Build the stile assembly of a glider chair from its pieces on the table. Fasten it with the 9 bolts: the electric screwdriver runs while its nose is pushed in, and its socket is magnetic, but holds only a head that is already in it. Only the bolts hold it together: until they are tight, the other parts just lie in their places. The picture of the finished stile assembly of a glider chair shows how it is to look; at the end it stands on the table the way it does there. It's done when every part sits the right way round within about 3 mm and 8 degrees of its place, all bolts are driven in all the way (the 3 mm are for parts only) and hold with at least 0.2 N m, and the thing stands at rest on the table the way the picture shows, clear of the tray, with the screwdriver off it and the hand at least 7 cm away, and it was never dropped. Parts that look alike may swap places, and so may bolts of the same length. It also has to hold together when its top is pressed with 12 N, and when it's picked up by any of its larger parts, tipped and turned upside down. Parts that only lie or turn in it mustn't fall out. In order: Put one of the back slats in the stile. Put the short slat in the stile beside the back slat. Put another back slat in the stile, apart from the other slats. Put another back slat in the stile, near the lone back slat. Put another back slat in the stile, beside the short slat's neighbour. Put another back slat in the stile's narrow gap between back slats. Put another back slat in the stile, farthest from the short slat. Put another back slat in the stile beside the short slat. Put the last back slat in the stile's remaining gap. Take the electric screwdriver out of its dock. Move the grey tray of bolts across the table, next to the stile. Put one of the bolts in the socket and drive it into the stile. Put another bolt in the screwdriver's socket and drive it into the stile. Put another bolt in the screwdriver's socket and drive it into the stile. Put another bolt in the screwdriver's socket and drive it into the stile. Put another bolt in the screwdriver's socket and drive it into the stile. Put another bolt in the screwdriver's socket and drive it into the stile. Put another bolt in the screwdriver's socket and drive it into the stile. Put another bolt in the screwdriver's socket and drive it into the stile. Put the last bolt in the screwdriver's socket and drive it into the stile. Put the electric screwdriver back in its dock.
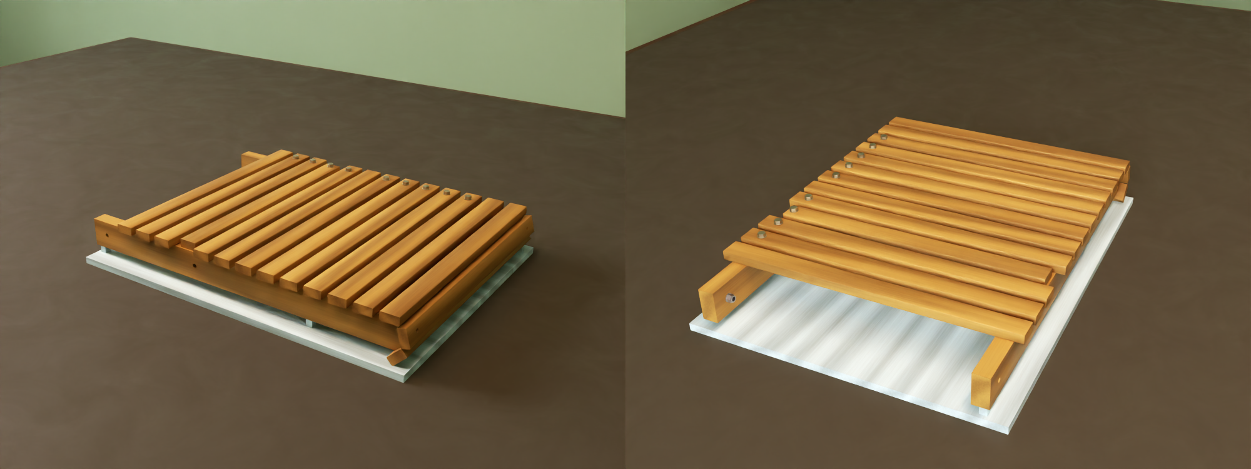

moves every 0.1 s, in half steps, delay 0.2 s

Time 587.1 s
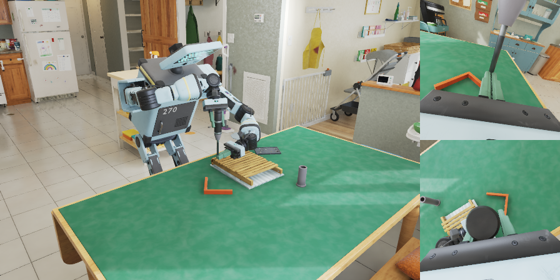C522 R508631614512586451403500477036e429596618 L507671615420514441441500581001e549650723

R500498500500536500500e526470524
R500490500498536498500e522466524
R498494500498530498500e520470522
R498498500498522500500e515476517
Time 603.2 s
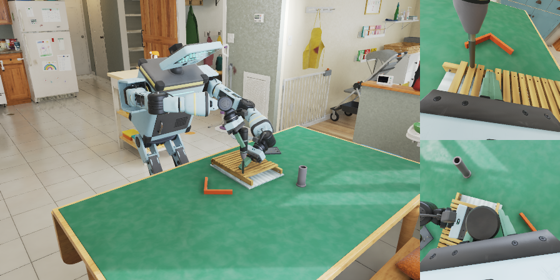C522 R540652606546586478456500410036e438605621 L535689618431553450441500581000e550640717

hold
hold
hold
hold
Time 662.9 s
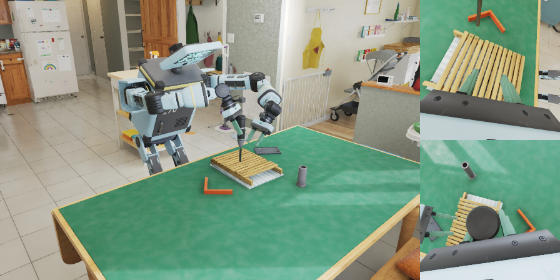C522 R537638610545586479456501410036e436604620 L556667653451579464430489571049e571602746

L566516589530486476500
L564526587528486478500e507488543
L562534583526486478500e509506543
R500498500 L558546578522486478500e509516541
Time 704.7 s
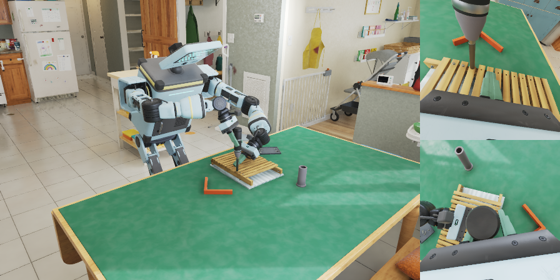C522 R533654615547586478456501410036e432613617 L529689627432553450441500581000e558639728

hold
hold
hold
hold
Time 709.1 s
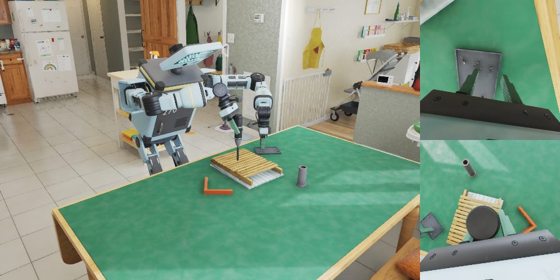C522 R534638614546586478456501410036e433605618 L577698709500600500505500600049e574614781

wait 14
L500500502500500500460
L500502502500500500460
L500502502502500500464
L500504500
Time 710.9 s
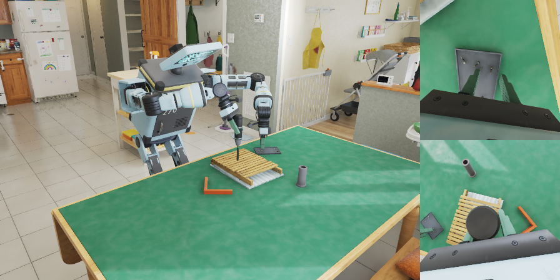C522 R534638614546586478456501410036e433605618 L577698709500600500505500600030e574614781

L500504500
L498506502
hold
L498504500
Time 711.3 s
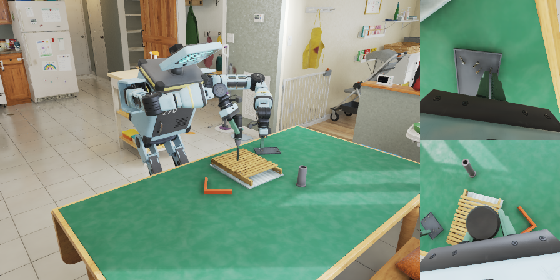C522 R534638614546586478456501410036e433605618 L577699709500600501505499600006e574614780

L500504500
L500504500
L500504500
L500504500
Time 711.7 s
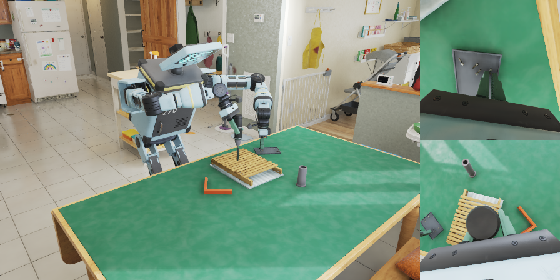C522 R534638614546586478456501410036e433605618 L577700710500600501505499600006e574614780

L500504500
L498504500
L498504500
L498506500
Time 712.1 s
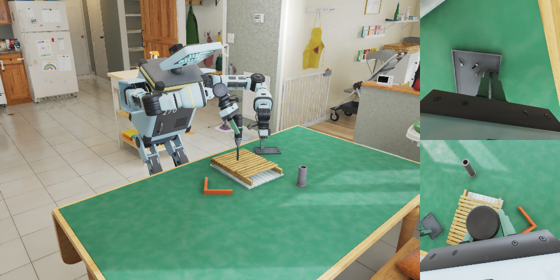C522 R534638614546586478456501410036e433605618 L577701710500600500505499600006e574615780

hold
L500504502
L500500500
hold
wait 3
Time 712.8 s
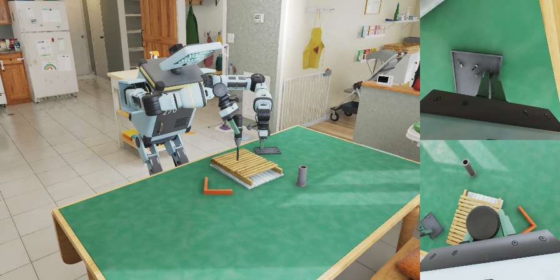C522 R534638614546586478456501410036e433605618 L576701709500600501505499600006e574615780

hold
L500500502500500500494
hold
hold
L500500500
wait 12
L500498500
L500490500
L500478500
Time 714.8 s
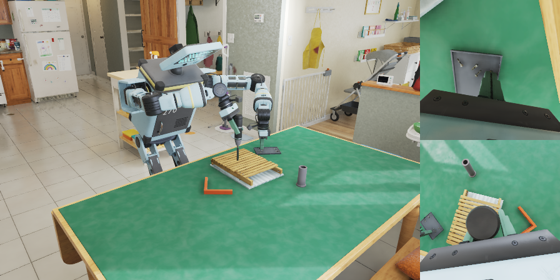C522 R534638614546586478456501410036e433605618 L576701710500600501505499600001e574615780

L498466496498500502500
L493454489496498506500
L482446477493494510500
L467442459491490515500
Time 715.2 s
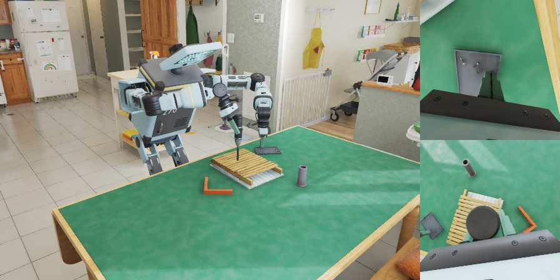C522 R534638614546586478456501410036e433605618 L576697709500600500505500600001e574614781

R498496500 L454444441488488521500
R496496500 L447448430484486525500e502488470
R492492499 L441448428484486529500
R488490501 L441448426484486529500
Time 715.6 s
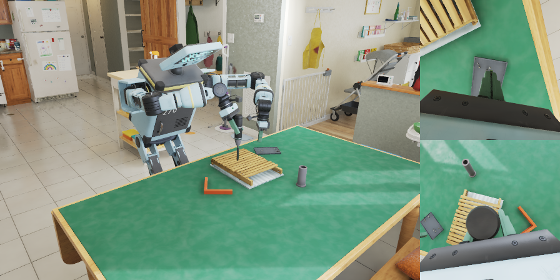C522 R534638614546586478456500410036e433605618 L570685701490599493498507600001e574611779

R484488501 L439448423484484531500
R482482499 L440450421484484531500e501498462
R478478500 L440458419486484533500
R472476502 L438466415485486535500
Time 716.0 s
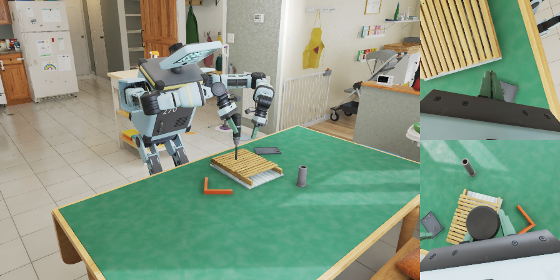C522 R531636614546586478456501410036e430603617 L556672682468592477482518597001e575610770

R468472502 L438472413485486537500
R466472502 L438478413485486537500e496522448
R466468502 L436482415487486537500
R466468502 L434486417487486537500
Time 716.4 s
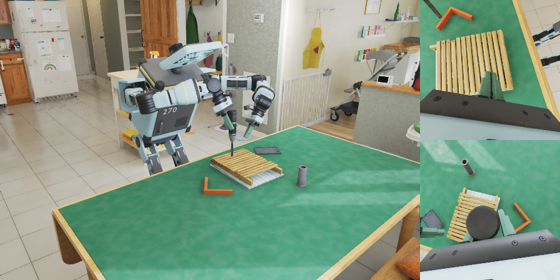C522 R526632614546586478456500410036e426602615 L544666666451580466469521593001e574613762

R466464502 L436492415487486539500
R464472499 L438504417489488539500
R468474500 L440514417489490537500
R470474500 L438520417491492537500
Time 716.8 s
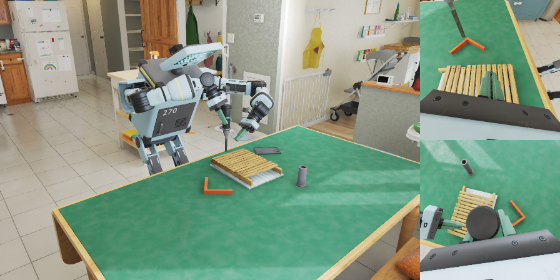C522 R517625614546586478456500410036e418599613 L529663645434557452453517586001e571624746

R474478500 L438526421491492539500e453576436
R478482502 L437528425491492537500
R482486503 L445526432492494533500
R486490501 L454524443494496530500
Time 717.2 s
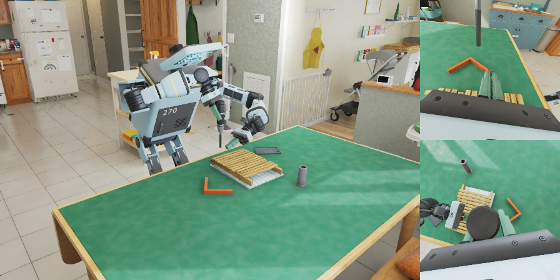C522 R512621614546586478456501410036e415597612 L517667630424536446445509583001e564636736

R492490499 L471514458495496520500
R496492500 L484510477497498510500
L493504491
L498500498500500502500
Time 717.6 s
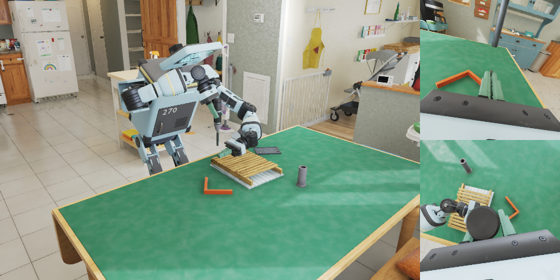C522 R509618614546586478456501410036e412596612 L507671616420516442441501581001e551649724

hold
hold
hold
hold
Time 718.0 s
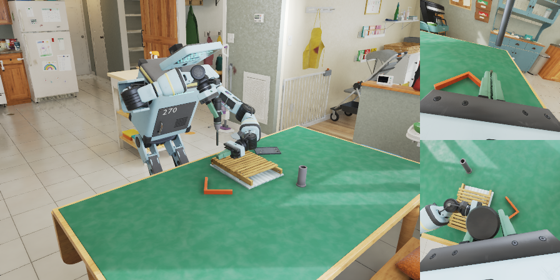C522 R509618614546586478456501410036e412596612 L507672616420515442441500581001e551650724

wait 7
R500502502
R500514502
R500528500
R498540502
R498542502
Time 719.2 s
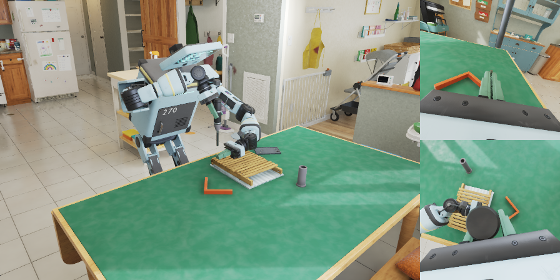C522 R509620614546586478456501410036e412597611 L507672616420515442441500581001e551650724

R500530502
R502516502 L500500500
hold
hold
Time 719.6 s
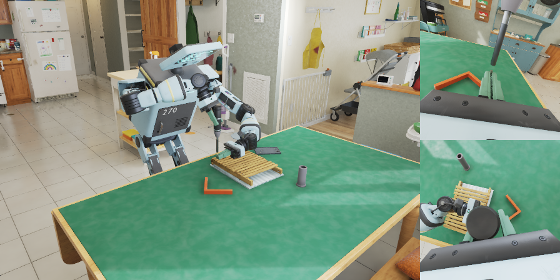C522 R509628614546586478456501410036e411601610 L507672616420515442441500581001e551650724

hold
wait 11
R496502500
R494504498
R496504498
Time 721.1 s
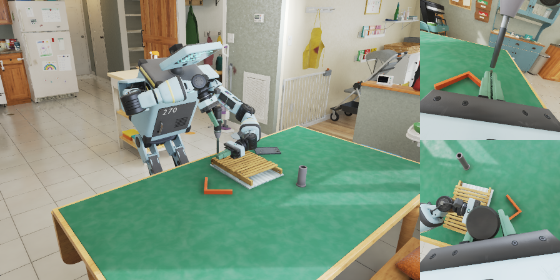C522 R509629614546586478456501410036e411601610 L507672616420515442441500581001e551650724

hold
R500500500
hold
R500500502
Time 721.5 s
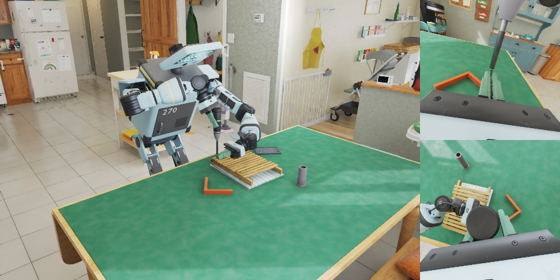C522 R508630614546586478456501410036e410602610 L507672616420515442441500581001e551650724

R502500502
hold
R502498502
R504498504
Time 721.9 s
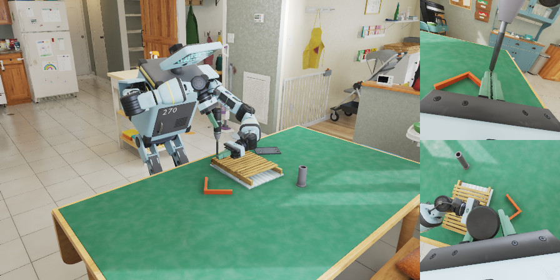C522 R509630614546586478456501410036e411602610 L507672616420515442441500581001e551650724

hold
R500500500
R498500498
hold
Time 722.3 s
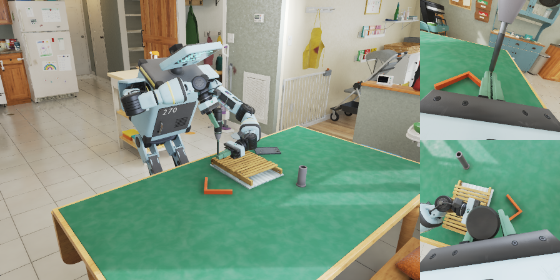C522 R509631615546586478456501410036e411602610 L507672616420515442441500581001e551650724

R496498498
hold
R496500500
R496500502
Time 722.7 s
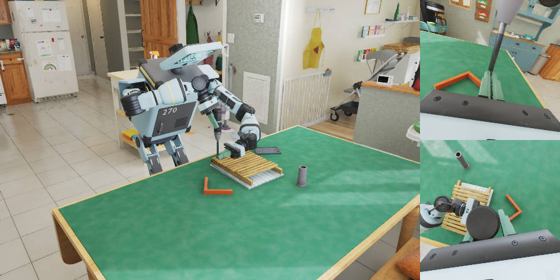C522 R509631614546586478456501410036e411603610 L507672616420515442441500581001e551650724

R498500504
R500498504
R502498504
R504500502
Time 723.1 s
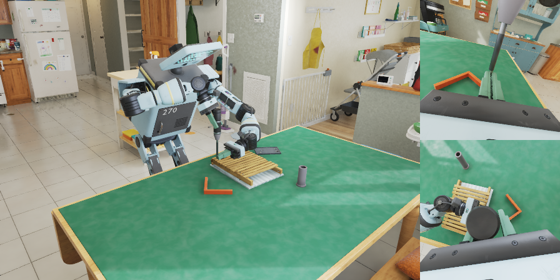C522 R509631614546586478456500410036e410603610 L507672616420515442441500581001e551650724

hold
hold
R498498500
R498498498
hold
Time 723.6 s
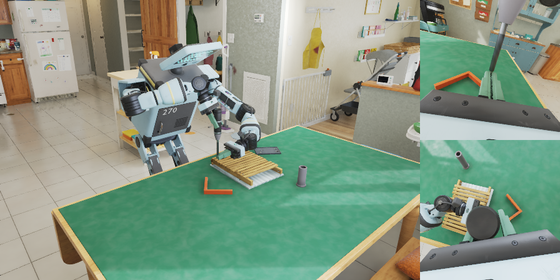C522 R509631615546586478456500410036e411603610 L507672616420515442441500581001e551650724

R500500500
hold
hold
hold
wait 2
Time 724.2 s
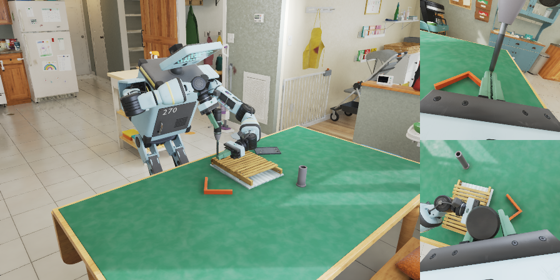C522 R509631614546586478456501410036e411603610 L507672616420515442441500581001e551649724

Re512540499
hold
hold
hold
hold
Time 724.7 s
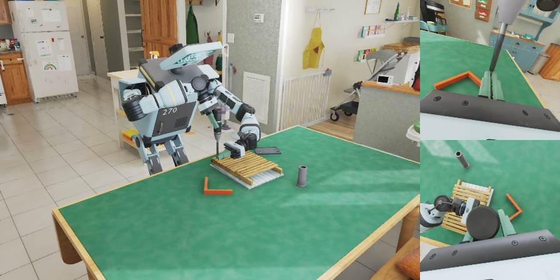C522 R509631614546586478456501410036e412608610 L507672616420515442441500581001e551649724

hold
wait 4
R498498500500508500500
R498496498500516500500
R500496500498524500500
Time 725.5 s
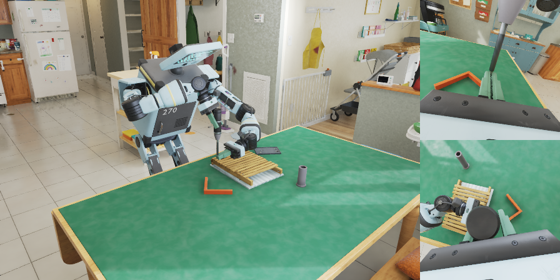C522 R509631614545586477454501411036e413608610 L507672616420515442441500581001e551649724

R500496500498530500500
R498498500500534500500
R498498498500536500500
R498498498500538500500
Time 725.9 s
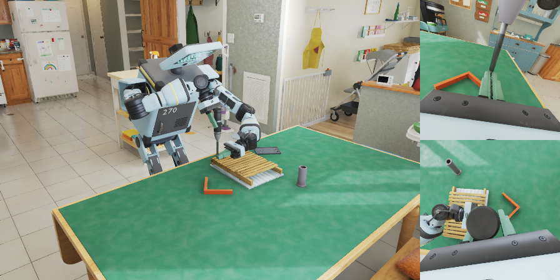C522 R509631614539586468436500423036e416606611 L507672616420515442441500581001e551649724

R500498500500538500500
R500498500500536500500
R498498498498536500500
R496498500498536498500
